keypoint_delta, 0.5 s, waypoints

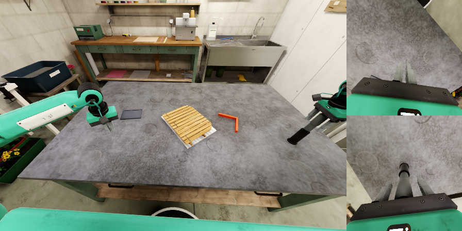R 720 438 398, 0 100 0, 12 0 99, 70. L -308 447 365, 0 100 0, -89 0 -45, 9. Base. Camera 599, 0 69 72, 100 0 0

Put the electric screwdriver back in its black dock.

R501451499500501500500501500 L500500500496500498504500502 B500500500
